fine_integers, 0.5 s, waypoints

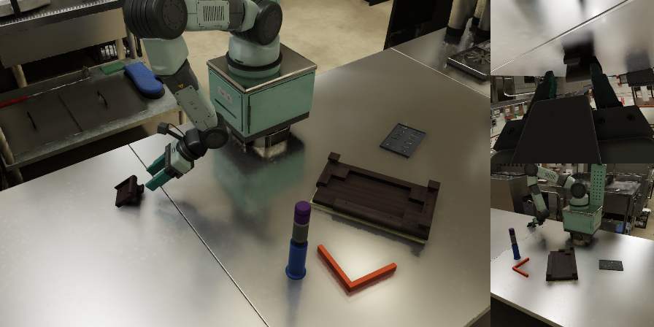R 76 -414 54, -34 -69 -64, 89 -45 0, 53. Camera 972 -709 882, -63 42 -65, 56 83 0
7550,-41439,5372,21321,13080,-9943,5255

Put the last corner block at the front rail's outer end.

6367,-43953,2100,21422,13063,-9895,3855
